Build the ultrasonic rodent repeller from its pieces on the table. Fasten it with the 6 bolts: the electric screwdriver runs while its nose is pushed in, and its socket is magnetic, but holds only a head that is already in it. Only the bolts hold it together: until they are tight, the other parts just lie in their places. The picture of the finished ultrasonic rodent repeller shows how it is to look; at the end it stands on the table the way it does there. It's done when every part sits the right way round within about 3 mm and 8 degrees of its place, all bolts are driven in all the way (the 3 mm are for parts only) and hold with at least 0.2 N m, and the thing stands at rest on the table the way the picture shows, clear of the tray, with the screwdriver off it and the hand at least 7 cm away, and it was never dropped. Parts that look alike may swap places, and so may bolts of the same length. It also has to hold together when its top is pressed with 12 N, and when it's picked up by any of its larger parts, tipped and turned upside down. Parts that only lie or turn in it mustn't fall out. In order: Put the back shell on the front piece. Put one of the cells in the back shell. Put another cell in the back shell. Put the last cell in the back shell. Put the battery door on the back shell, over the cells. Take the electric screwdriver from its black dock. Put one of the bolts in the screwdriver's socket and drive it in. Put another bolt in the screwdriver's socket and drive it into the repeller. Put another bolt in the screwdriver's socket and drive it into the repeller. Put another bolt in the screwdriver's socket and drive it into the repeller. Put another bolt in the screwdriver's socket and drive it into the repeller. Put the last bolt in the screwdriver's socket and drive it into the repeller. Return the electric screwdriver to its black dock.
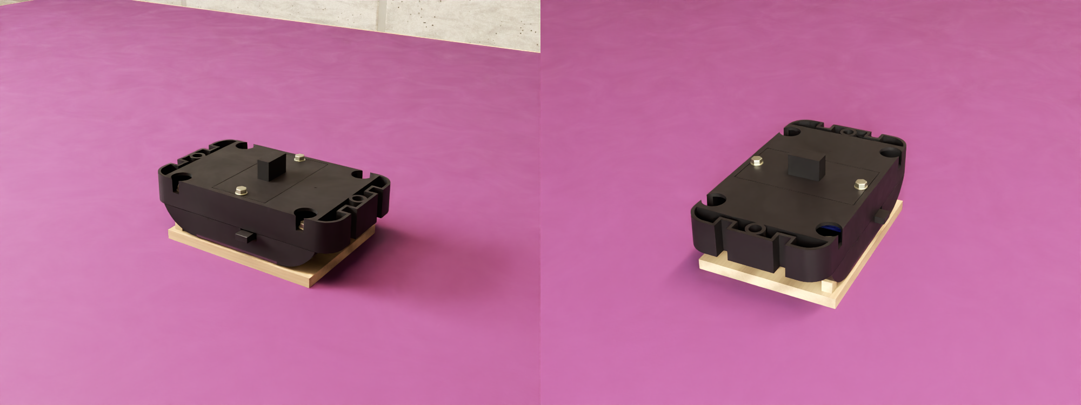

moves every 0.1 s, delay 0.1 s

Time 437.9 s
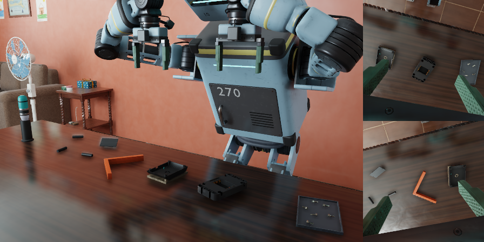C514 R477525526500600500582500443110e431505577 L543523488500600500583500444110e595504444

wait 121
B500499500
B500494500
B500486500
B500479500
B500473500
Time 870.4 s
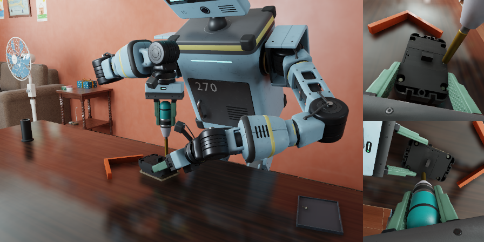C514 R489565495500600502401500515035e436527546 L488594486437550559568500573074e598553462

hold
hold
hold
hold
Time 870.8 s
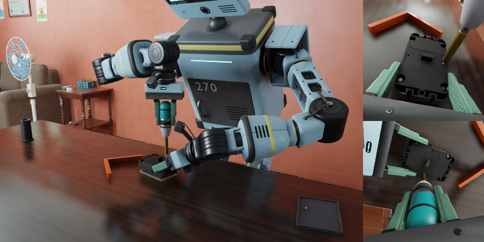C514 R489565495500600502401500515035e436527546 L488594486437550559568500573074e598553462

hold
hold
hold
hold
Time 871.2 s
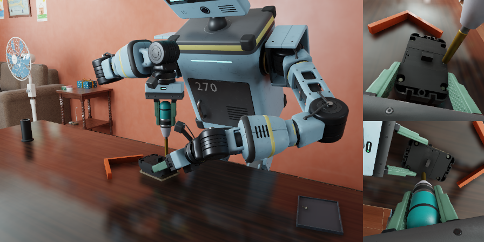C514 R489565495500600502401500515035e436527546 L488594486437550559568500573074e598553462

hold
hold
hold
hold
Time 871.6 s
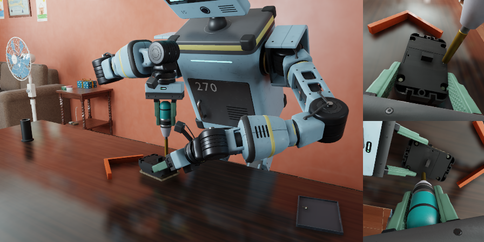C514 R489565495500600502401500515035e436527546 L488594486437550559568500573074e598553462

hold
hold
hold
hold
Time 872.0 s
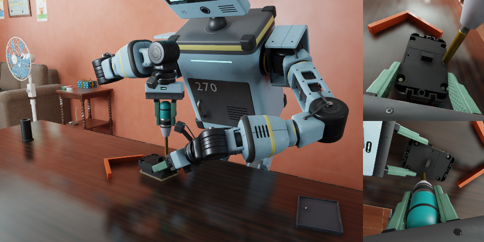C514 R489565495500600502401500515035e436527546 L488594486437550559568500573074e598553462

hold
hold
hold
hold
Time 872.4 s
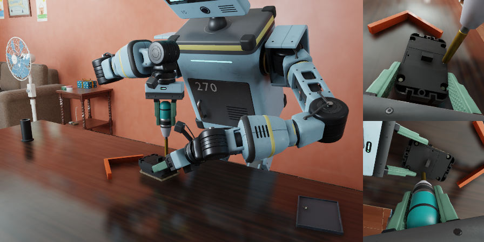C514 R489565495500600502401500515035e436527546 L488594486437550559568500573074e598553462

hold
hold
hold
hold
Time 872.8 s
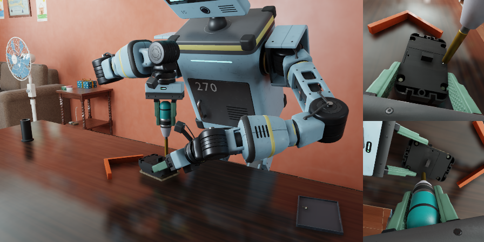C514 R489565495500600502401500515035e436527546 L488594486437550559568500573074e598553462

hold
hold
hold
hold
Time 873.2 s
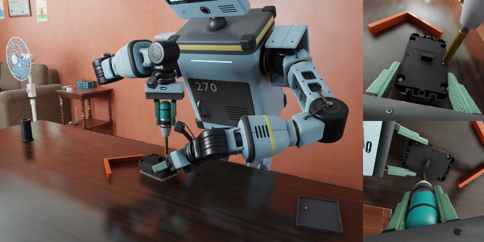C514 R489565495500600502401500515035e436527546 L488594486437550559568500573074e598553462

hold
hold
hold
hold
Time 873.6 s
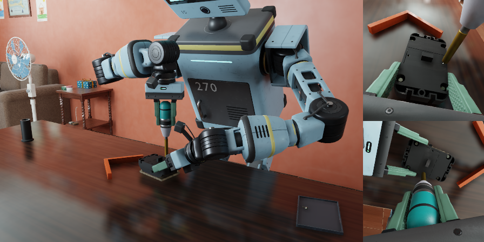C514 R489565495500600502401500515035e436527546 L488594486437550559568500573074e598553462

hold
hold
hold
hold
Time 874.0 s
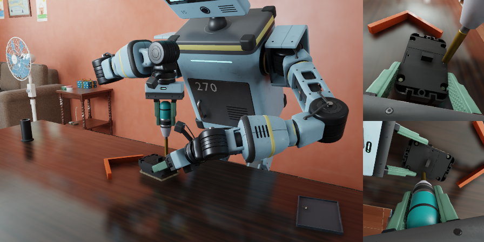C514 R489565495500600502401500515035e436527546 L488594486437550559568500573074e598553462

hold
hold
hold
hold
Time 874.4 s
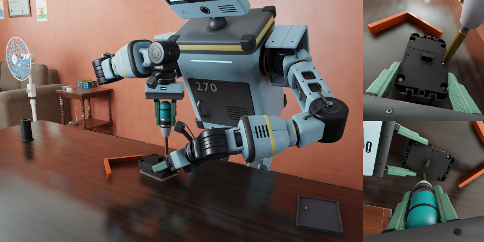C514 R489565495500600502401500515035e436527546 L488594486437550559568500573074e598553462

hold
hold
hold
hold
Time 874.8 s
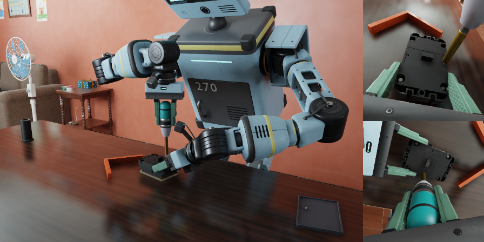C514 R489565495500600502401500515035e436527546 L488594486437550559568500573074e598553462

hold
hold
hold
hold
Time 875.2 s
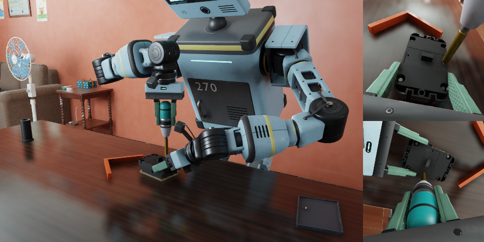C514 R489565495500600502401500515035e436527546 L488594486437550559568500573074e598553462

hold
hold
hold
hold
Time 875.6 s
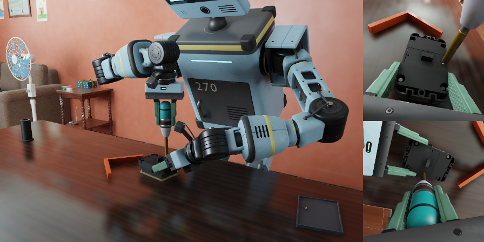C514 R489565495500600502401500515035e436527546 L488594486437550559568500573074e598553462

hold
hold
hold
Re500507501
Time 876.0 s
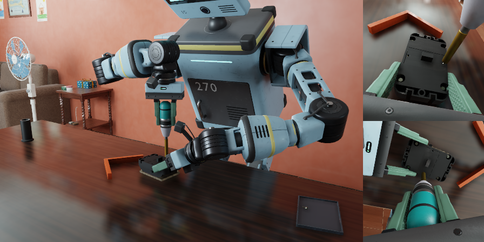C514 R489565495500600502401500515035e436527546 L488594486437550559568500573074e598553462

hold
hold
hold
hold
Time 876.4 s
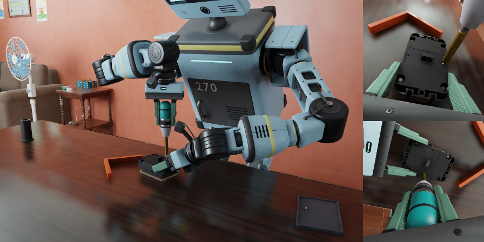C514 R489565495501600502401500515035e436528546 L488594486437550559568500573074e598553462

hold
hold
hold
hold
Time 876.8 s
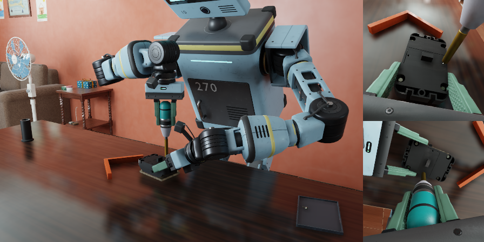C514 R489565495500600502401500515035e436528546 L488594486437550559568500573074e598553462

hold
hold
hold
hold
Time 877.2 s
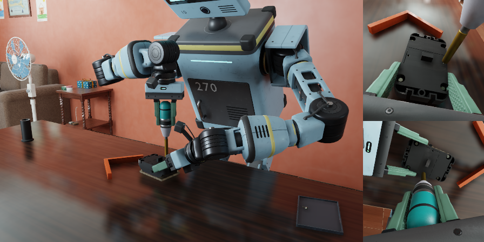C514 R489565495501600502401500515035e436528546 L488594486437550559568500573074e598553462

hold
hold
hold
hold
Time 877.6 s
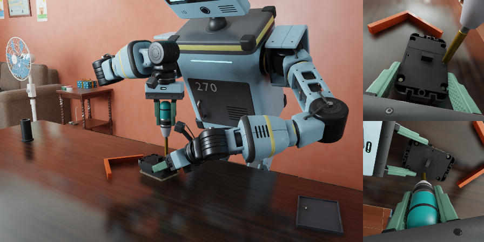C514 R489565495501600502401500515035e436528546 L488594486437550559568500573074e598553462

R500506500
hold
R500505500
hold
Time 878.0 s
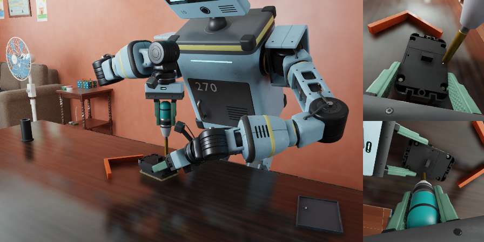C514 R489565495500600502401500515035e436528546 L488594486437550559568500573074e598553462

hold
hold
hold
hold
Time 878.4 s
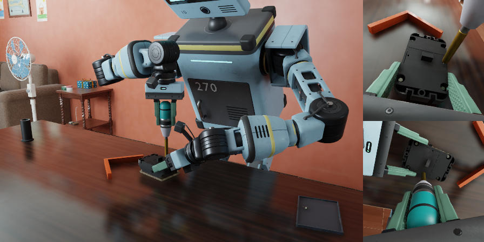C514 R489565495500600502401500515035e436528546 L488594486437550559568500573074e598553462

hold
hold
hold
hold
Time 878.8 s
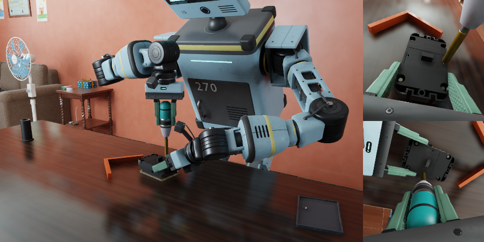C514 R489565495500600502401500515035e436528546 L488594486437550559568500573074e598553462

hold
hold
hold
hold
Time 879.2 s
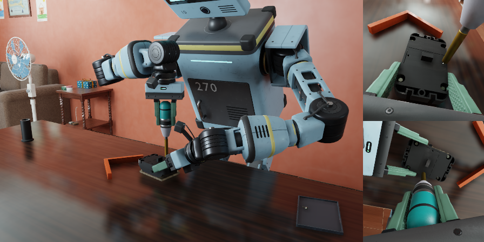C514 R489565495500600502401500515035e436528546 L488594486437550559568500573074e598553462

hold
hold
hold
hold
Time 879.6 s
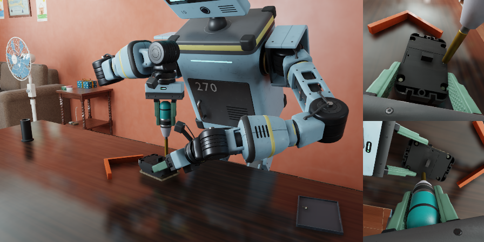C514 R489565495500600502401500515035e436528546 L488594486437550559568500573074e598553462

hold
hold
hold
hold
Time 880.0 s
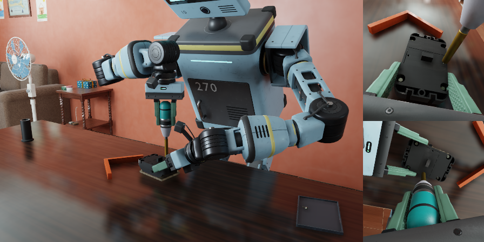C514 R489565495500600502401500515035e436528546 L488594486437550559568500573074e598553462

hold
hold
hold
hold
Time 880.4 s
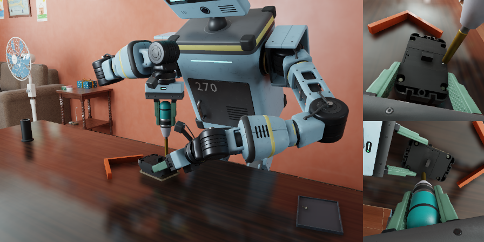C514 R489565495500600502401500515035e436528546 L488594486437550559568500573074e598553462

hold
hold
hold
hold
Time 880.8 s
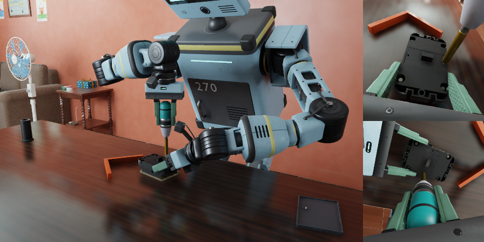C514 R489565495500600502401500515035e436528546 L488594486437550559568500573074e598553462

hold
hold
hold
hold
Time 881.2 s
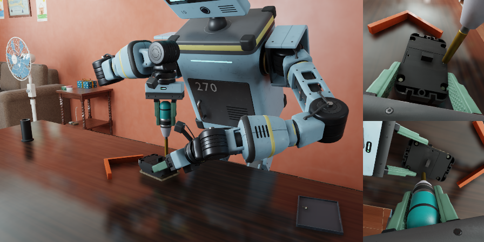C514 R489565495500600502401500515035e436528546 L488594486437550559568500573074e598553462

hold
hold
hold
hold
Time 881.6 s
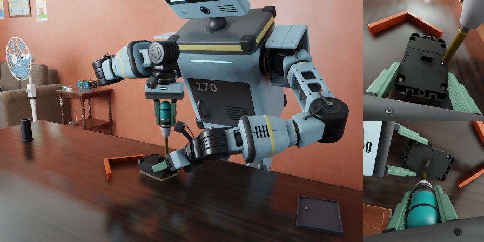C514 R489565495500600502401500515035e436528546 L488594486437550559568500573074e598553462

hold
hold
hold
hold
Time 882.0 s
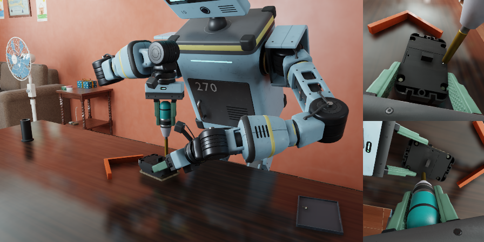C514 R489565495500600502401500515035e436528546 L488594486437550559568500573074e598553462

hold
hold
hold
hold
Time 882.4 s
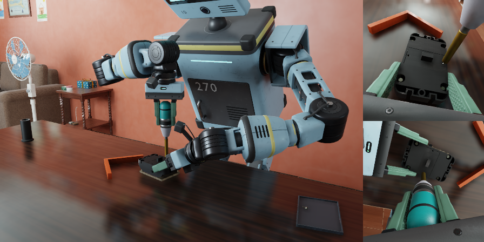C514 R489565495500600502401500515035e436528546 L488594486437550559568500573074e598553462

hold
hold
hold
hold
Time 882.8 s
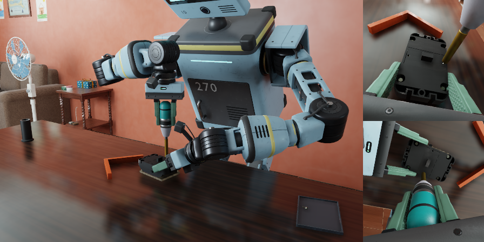C514 R489565495500600502401500515035e436528546 L488594486437550559568500573074e598553462

hold
hold
hold
hold
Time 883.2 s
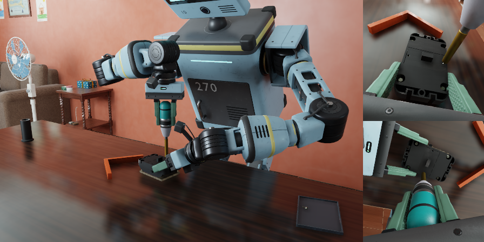C514 R489565495500600502401500515035e436528546 L488594486437550559568500573074e598553462

hold
hold
hold
hold
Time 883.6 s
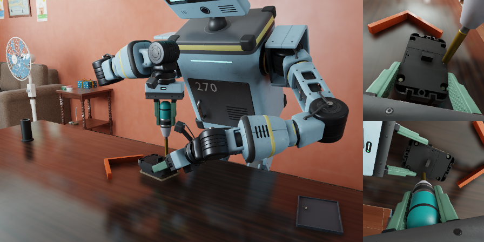C514 R489565495500600502401500515035e436528546 L488594486437550559568500573074e598553462

hold
hold
hold
hold
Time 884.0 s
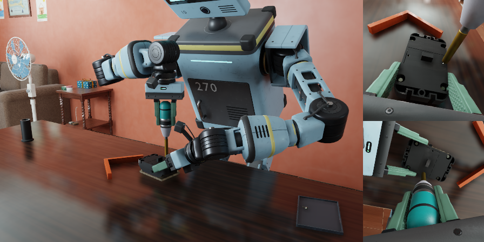C514 R489565495500600502401500515035e436528546 L488594486437550559568500573074e598553462

hold
hold
hold
hold
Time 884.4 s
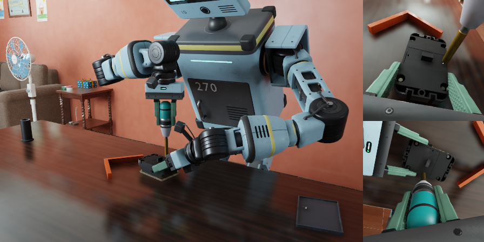C514 R489565495500600502401500515035e436528546 L488594486437550559568500573074e598553462

hold
hold
hold
hold
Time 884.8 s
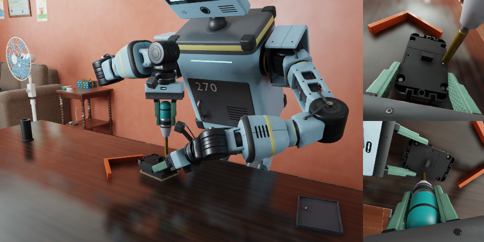C514 R489565495500600502401500515035e436528546 L488594486437550559568500573074e598553462

hold
hold
hold
hold
